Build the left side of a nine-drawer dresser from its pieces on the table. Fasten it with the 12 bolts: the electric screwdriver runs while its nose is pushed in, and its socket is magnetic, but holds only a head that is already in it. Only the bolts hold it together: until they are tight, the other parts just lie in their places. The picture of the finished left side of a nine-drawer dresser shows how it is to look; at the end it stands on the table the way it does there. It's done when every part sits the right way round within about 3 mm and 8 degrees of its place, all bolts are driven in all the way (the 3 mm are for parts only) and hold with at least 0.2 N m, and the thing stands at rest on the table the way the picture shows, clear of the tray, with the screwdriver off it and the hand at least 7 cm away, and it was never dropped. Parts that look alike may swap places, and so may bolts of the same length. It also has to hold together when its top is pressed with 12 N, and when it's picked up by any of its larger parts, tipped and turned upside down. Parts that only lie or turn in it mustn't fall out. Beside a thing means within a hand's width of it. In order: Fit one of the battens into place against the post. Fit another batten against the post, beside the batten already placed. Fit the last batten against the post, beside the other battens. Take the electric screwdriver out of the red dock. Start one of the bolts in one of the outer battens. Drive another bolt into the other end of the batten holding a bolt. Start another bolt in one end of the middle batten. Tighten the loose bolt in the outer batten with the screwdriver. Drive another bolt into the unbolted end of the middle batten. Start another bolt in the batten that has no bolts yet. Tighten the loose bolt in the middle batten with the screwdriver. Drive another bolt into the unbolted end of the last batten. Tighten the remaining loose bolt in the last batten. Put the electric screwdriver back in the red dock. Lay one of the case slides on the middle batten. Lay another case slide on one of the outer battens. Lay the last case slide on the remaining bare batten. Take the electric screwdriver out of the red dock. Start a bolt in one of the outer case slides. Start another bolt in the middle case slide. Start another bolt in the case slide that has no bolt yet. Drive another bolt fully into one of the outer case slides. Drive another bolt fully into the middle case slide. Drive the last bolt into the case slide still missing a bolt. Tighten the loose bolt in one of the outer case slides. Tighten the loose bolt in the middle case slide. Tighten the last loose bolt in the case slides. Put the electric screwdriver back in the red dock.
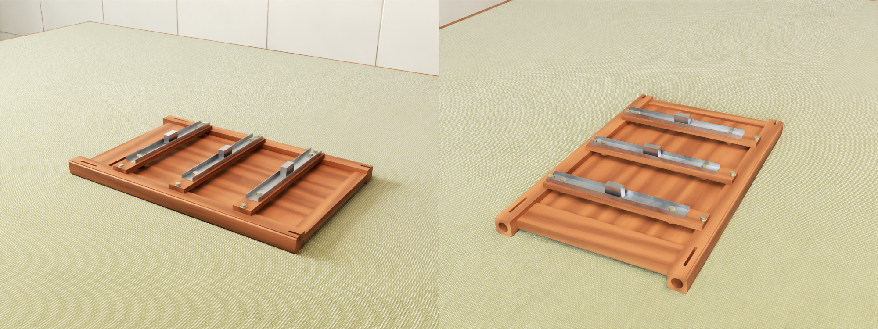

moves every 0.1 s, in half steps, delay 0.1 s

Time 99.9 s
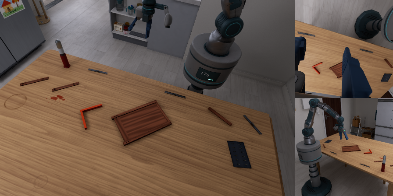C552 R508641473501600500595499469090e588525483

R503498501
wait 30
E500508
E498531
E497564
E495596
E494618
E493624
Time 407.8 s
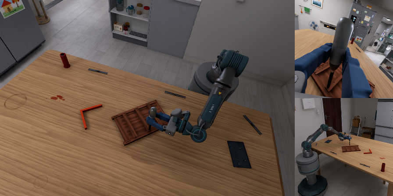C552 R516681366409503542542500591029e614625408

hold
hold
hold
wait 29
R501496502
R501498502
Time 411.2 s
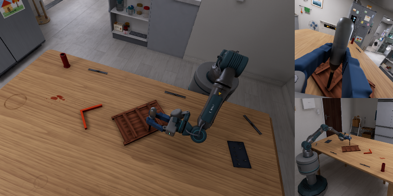C552 R516681366409503542542500591029e613625408

R501498502
R501498502
R501500502
hold
R503498503
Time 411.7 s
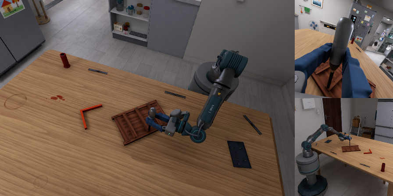C552 R515682366409503542542500591029e613626407

R503498503
R503498501
hold
R503498501
hold
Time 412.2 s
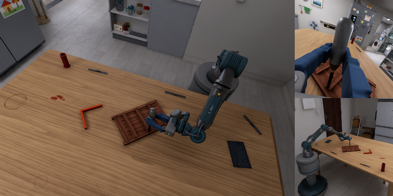C552 R515683366409503542542500591029e613626407

R501498502
R501500502
hold
hold
hold
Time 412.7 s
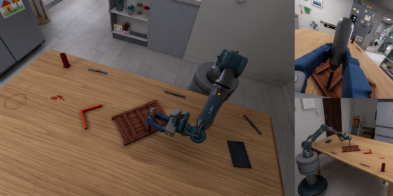C552 R515683366409503542542500591029e613626407

hold
hold
hold
hold
hold
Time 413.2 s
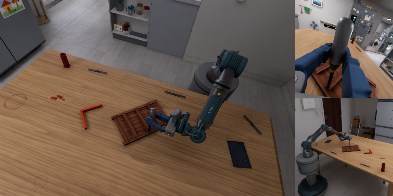C552 R515683366409503542542500591029e613626407

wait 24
R503502501
hold
R503504501
hold
R501504502
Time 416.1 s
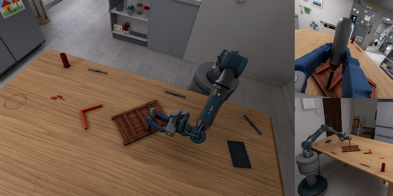C552 R515683366409503542542500591029e613627407

hold
hold
hold
hold
hold
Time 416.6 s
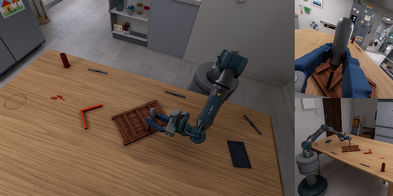C552 R515683366409503542542500591029e613627407

hold
hold
hold
hold
hold
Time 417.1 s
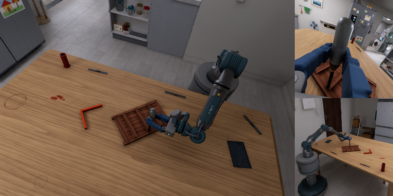C552 R515683366409503542542500591029e613627407

hold
R503498501
hold
hold
hold
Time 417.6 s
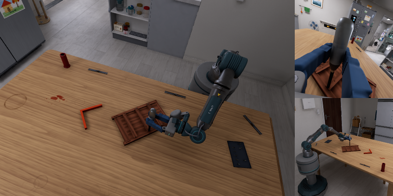C552 R515683366409503542542500591029e613627407

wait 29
R501502502
R501504502
R501504502
hold
R501504502
hold
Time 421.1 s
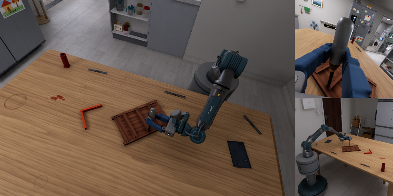C552 R515684366409503542542500591029e613627407

hold
hold
R503502501
hold
R503504501
